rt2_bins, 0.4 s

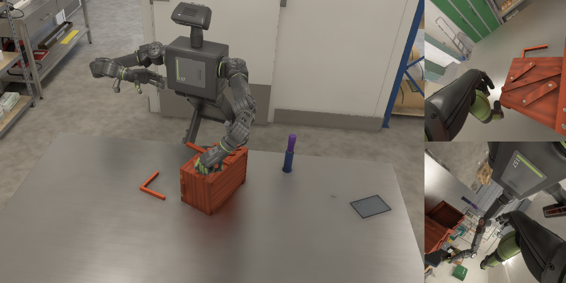R 359 -71 1118, 50 86 -11, -87 49 -8, 96, tips 15 -12 123, 21 106 124, 4 106 125, -12 107 122, -28 105 102. L 645 344 985, 0 0 -100, -56 83 0, 18, tips 17 -24 107, 17 -70 108, 7 -43 74, -10 -40 66, -21 -39 60. Base. Camera 1807 847 2090, -74 -31 -60, -40 92 1

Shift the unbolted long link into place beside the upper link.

0 128 128 128 128 128 128 0 128 128 128 128 128 128 128 128 128 128 128 128 128 128 128 127 122 123 128 128 112 208 128 128 128 128 128 128 128 128 128 128 128 128 128 128 128 128 128 128
